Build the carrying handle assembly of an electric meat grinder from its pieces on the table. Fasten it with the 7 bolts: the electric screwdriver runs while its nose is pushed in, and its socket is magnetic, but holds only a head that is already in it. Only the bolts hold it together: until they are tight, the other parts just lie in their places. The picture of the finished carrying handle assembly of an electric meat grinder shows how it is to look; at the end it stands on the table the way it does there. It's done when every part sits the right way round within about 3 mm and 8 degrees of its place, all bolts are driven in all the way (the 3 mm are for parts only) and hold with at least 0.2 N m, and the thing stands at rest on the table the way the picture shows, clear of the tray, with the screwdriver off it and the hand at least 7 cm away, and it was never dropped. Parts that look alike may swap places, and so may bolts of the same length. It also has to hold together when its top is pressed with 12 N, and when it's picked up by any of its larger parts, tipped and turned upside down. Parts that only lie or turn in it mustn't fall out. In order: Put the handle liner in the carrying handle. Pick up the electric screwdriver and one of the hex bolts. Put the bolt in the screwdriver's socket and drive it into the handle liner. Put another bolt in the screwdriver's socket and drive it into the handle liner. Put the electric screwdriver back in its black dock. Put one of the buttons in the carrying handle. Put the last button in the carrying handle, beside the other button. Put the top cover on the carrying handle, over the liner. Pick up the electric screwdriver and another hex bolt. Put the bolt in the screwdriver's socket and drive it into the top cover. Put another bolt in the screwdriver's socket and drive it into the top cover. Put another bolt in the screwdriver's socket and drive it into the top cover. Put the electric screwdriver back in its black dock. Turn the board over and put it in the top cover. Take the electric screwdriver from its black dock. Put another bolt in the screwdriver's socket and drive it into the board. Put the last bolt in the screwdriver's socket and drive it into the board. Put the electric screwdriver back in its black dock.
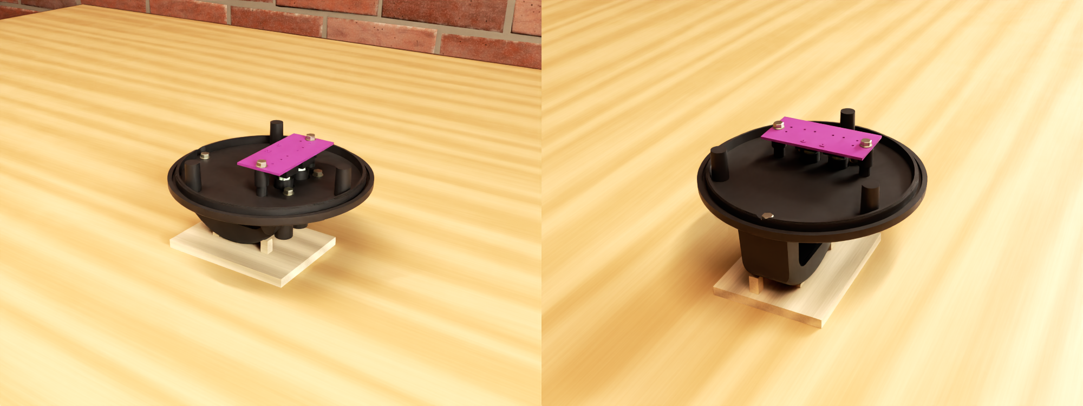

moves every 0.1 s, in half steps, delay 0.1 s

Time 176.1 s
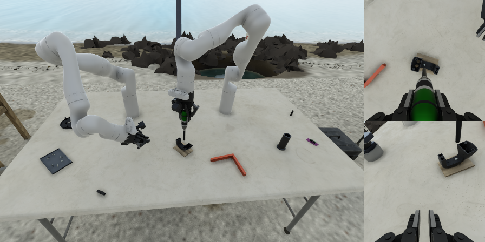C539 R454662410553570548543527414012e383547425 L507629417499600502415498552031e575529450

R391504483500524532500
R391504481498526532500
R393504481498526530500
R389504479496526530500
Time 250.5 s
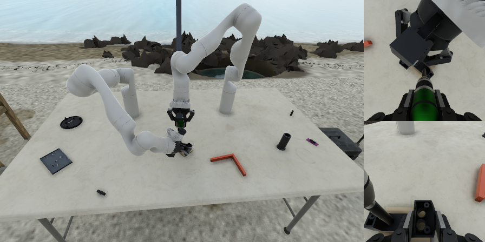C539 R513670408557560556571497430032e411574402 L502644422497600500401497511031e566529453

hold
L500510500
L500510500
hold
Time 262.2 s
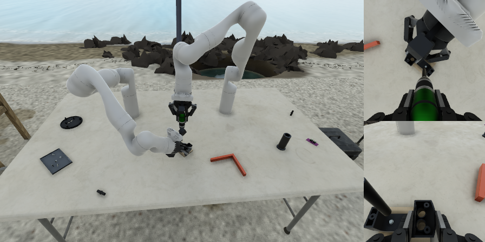C539 R513670408557560556571498429032e411574402 L506632422497600500400497508031e573525456

R500504500498500500512 L576466499500482500500
L594478500500478500500
R500496498 L602484500500476500500
R498492498 L604486502500474500500
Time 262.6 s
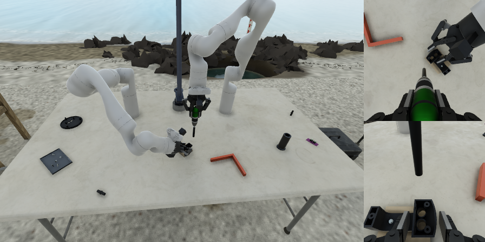C539 R513670408557561555571497430044e411574402 L525627422497600499400497492031e584518467

R494484494 L608488503502474500500
R491474491 L610488505502474500500
R481466485500502504500 L608488503500474500500
R471462480501504508482 L606488501500474498500
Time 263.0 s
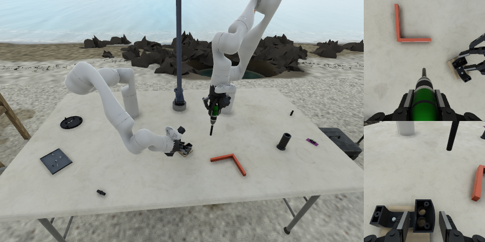C539 R510665406557561555570498429044e410571403 L548624423496600498404496473031e593513482

R456466469501508512500 L610488499502472498500
R440472462501512518500 L610488499500472500500
R423484455500518526500 L608488501500474500500
R413496452500522530500 L608486501500474498500
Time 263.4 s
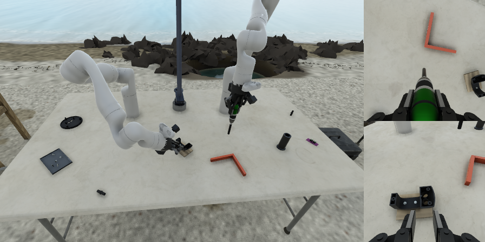C539 R500660399554567551565505424026e407564407 L569623423497600498410496456031e596511490

R407506450498524532500 L610486499500474498500
R407508450498524532500 L610488499500474500500
R407506446498526532500 L608488501500474500500
R407506446496528532500 L610488501500474498500
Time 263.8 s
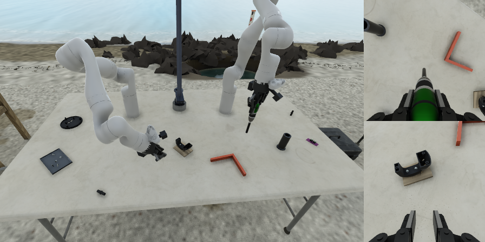C539 R480661388545579541547518414026e405554413 L593620424497600498420496439031e598510497

R407506448494528532500 L608486501500474498500
R407506448494528530500 L608488501500474500500
R407506448492530528500 L606488501500474500500
R407506448492530528500 L608492501500472498500
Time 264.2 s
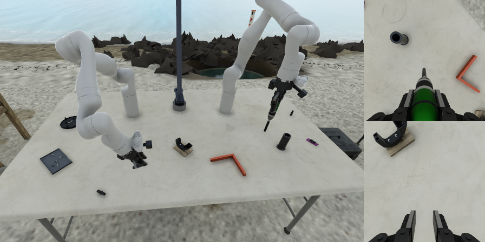C539 R458663376534589529522522405026e405548417 L616617424498600497434496425031e601510498

R407504446490530527500 L606492501500474498500
R407504446490532527500 L600496500500476500500
R407506448488532525500 L584508501500480500500
R407508448487532523500 L566524500500484500500
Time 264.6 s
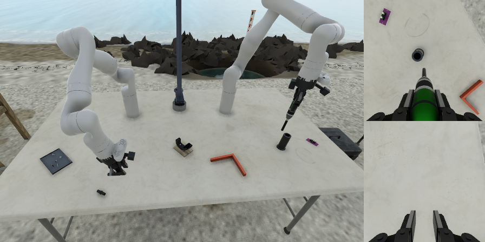C539 R437664364521596516495518402026e406545420 L638616424498600497449496414031e609512496

R411508450487530521500 L542542499500490498500
R417512457487528519500 L526556500500494498500
R432520466489524515500 L510566499
R447530475491518513500 L502570500
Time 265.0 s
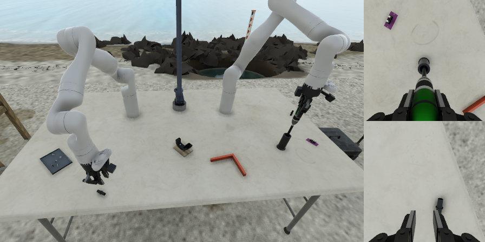C539 R418665354509600504471506404026e407544421 L647627424499600497456497410031e615515492

R469536484494510508500 L496568500
R487536491496504504500 L498558502
R494528496498502502500 L498546502
R500520500 L498538500
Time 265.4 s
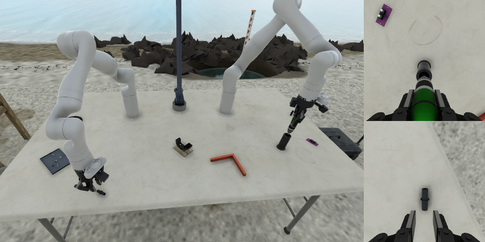C539 R411673350504600499464501407026e407547418 L647642425499600497455497411031e621518486

L498530500
L500522502
L500512500
L500508500
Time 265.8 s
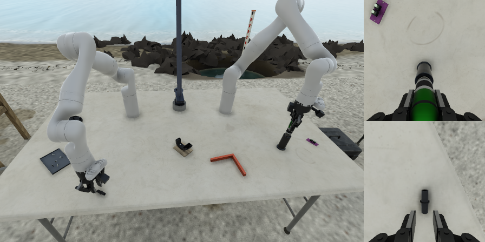C539 R411674351504600499464501407026e407547417 L647647425499600497455497411031e623519484

L500506500
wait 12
L500506500500500500522
hold
hold
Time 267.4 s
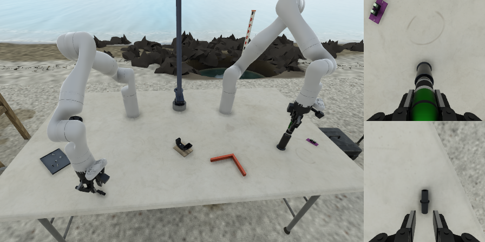C539 R411674351504600499464501407026e407547418 L647648425499600497455497411032e623520484

hold
L500498500
L500496500
L500492500
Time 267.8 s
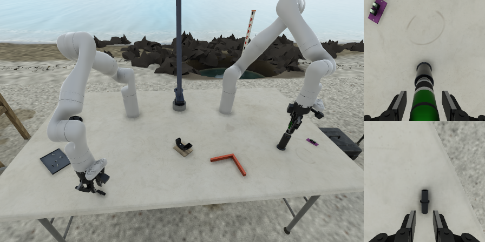C539 R411674351504600499464501407026e407547418 L647648425499600497455497411053e623520484

L500484500
L500474500
L500456498
L500442500
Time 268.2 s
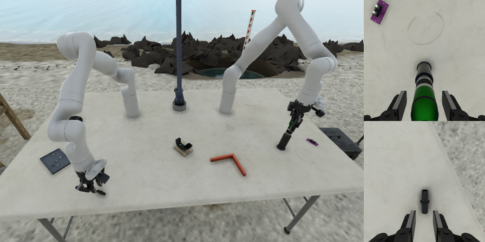C539 R411674351504600499464501407026e407547418 L647644425499600497455497411053e621518486

L505432508500498500500
L513430519
L524430534500494502500
L533438548500492502500
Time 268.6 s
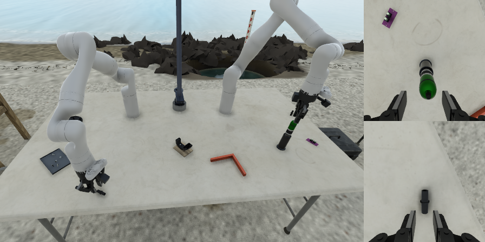C539 R411674351504600499464501407026e407547418 L648629427500600496456496410053e615514494

L544452565500490502500
L551466577502488500500
L557478584502486500500
L557486586500486500500
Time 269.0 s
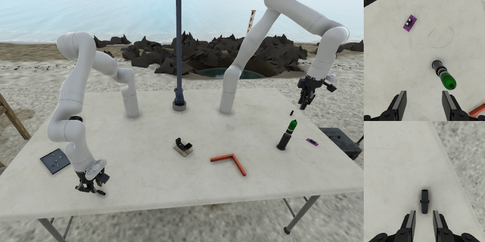C539 R411674351504600499464501407026e407547418 L658619442499600496464497407053e611512502

L559494590500486502500
L559498590502486502500
L561502590502486500500
L561504590500488500500
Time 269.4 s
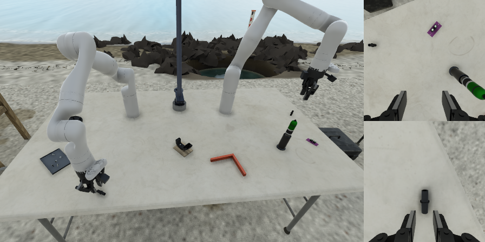C539 R411674351504600499464501407026e407547418 L669618459499600496473496404053e611511507

L561504590500488500500
L561504586502486500474
L555518576502486500500
L548536569500486500500
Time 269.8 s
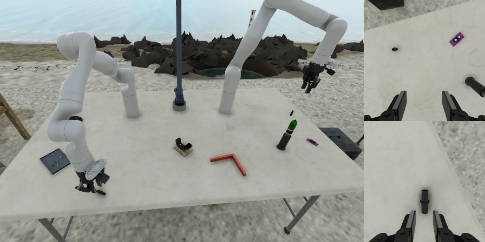C539 R411674351504600499464501407026e407547418 L682619478499600496482496402053e614512511

L540556559500486500500
L535572550500486500500
L527588542502488500500
L526594538502488498500
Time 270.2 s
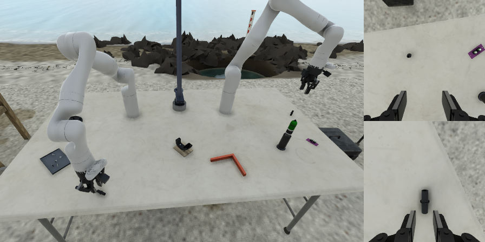C539 R411674351504600499464501407026e407547418 L692632492498600497494496400052e626517513

L522596533500488498500
L522594531500488498500
L518588527500490498500
L513582521500492498500e551532513
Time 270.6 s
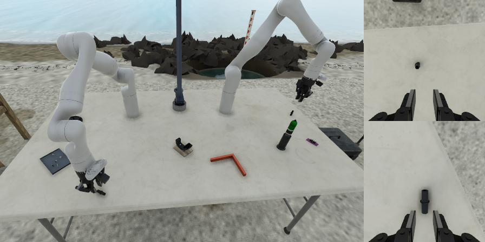C539 R411674351504600499464501407026e407547418 L697653500499600497503497400027e639523514

L509568515500494498500e543530523
L504552506
L502534502
L500522502
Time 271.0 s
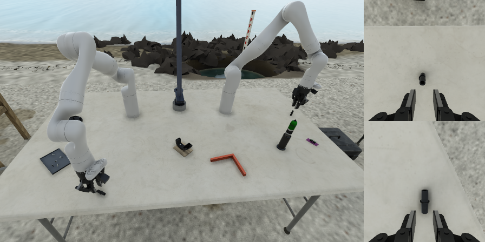C539 R411674351504600499464501407026e407547418 L699666502499600497506497400027e646528517

L500510500
hold
hold
hold
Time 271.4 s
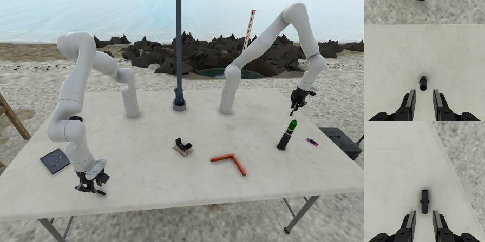C539 R411674351504600499464501407026e407547418 L699669503500600497506497400027e647529517

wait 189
L502502500500496500500
L504504500500492500500
L506508502500488500500
L508514504500486500500
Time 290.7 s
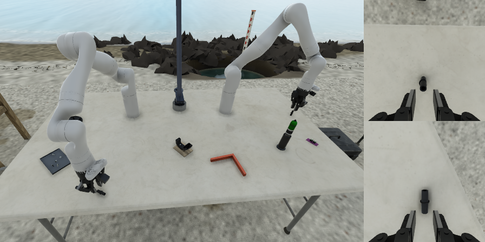C539 R411674351504600499464501407026e407547418 L699669503500600497510497401027e648530517

L508518504500488502500
L506518500500492502500
L504514500500496500500
L500510500
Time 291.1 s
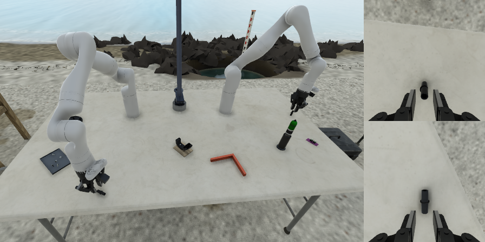C539 R411674351504600499464501407026e407547418 L701673503499600497518497402027e651532516

hold
L500502500
hold
L500500500500500500473
hold
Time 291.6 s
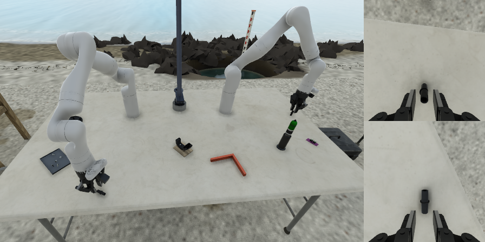C539 R411674351504600499464501407026e407547418 L700674504499600497518497402027e651532516

hold
hold
hold
hold
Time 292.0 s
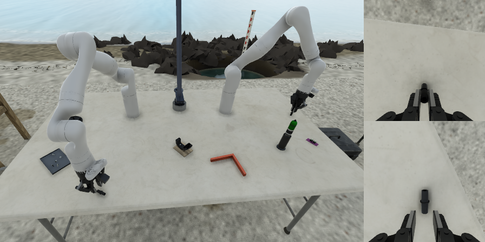C539 R411674351504600499464501407026e407547418 L700674503499600497518497402011e651532516

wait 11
L500496500
L500490498
L498478498
L492468496
L479462491500498500500
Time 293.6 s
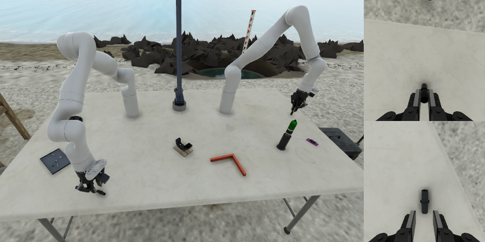C539 R411674351504600499464501407026e407547418 L700671503500600497518497402011e648530516

L461464484500496500500
L442470472500494500500
L426478465500494500500
L414486461500494500500
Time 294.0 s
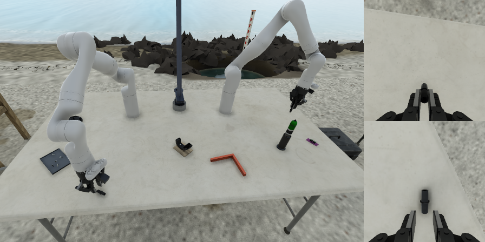C539 R411674351504600499464501407026e407547418 L692664500500600497521497402011e641525514

L407490456500492500500
L403494454500492502500
L403494456500492502500
L403494456500492500500
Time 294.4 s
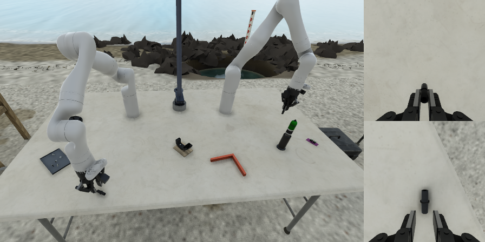C539 R411674351504600499464501407026e407547418 L670662489500600497527497404011e626516508

L403494454500492500500
L403494454500492500500
L403492456498492502500
L405492456498492502500
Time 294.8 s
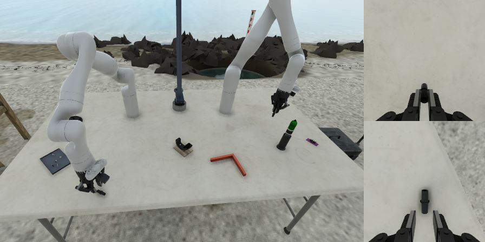C539 R411674351504600499464501407026e407547418 L652660480501600497532497405011e616513504

L407494456500492502500
L407494456500492500500
L408494458500492500500
L412494458498492502500
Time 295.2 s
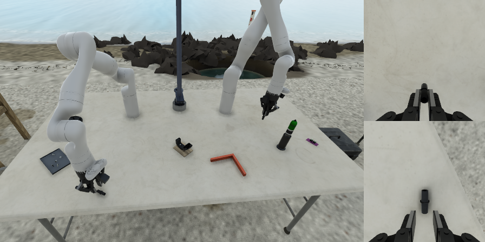C539 R411674351504600499464501407026e407547418 L629659470501600497539497408011e602510501

L416494461500492502500
L420494463500494502500
L420496463500494502500
L422496463498494502500
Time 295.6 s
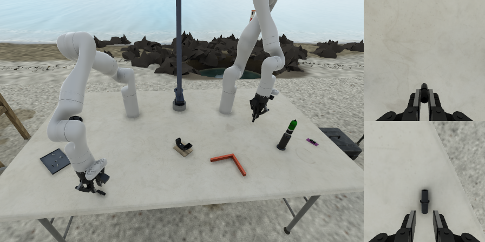C539 R411674351504600499464501407026e407547418 L613658462501600498544497410011e598509500

L422496461498494500500
L420494461500492502500
L418494461500492502500
L416496461500494502500
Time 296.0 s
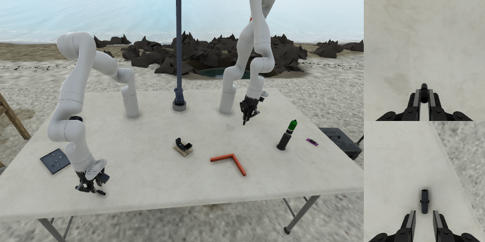C539 R411674351504600499464501407026e407547418 L594656453501600497549497413011e593509495

L414496461500494500500
L410494458500492500500
L406494458500492502500
L404494458500492502500
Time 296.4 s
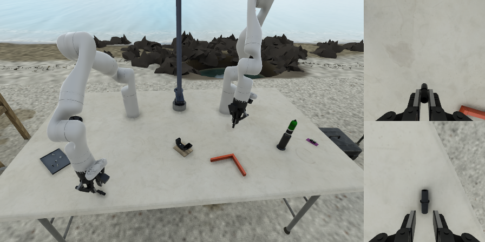C539 R411674351504600499464501407026e407547418 L577655445502600497553497415011e589510489

L403494456498492502500
L403494456500492500500
L405496456500492500500
L405496454500492500500
